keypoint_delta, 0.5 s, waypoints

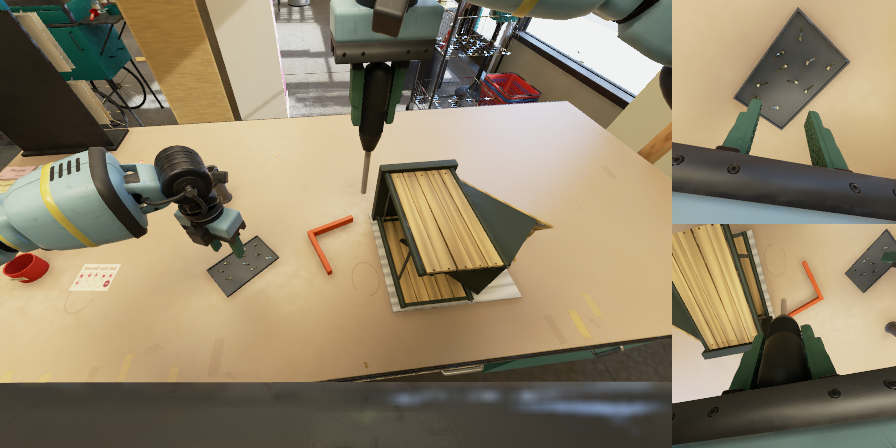R 51 191 344, 0 100 0, -99 0 -13, 36. L -236 478 305, 0 100 0, 95 0 -32, 47. Base. Head 0 52. Camera 570, 0 79 62, 100 0 0

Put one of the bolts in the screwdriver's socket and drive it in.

R500499500490500498510500501 L496503503485501541513501459 B500500500
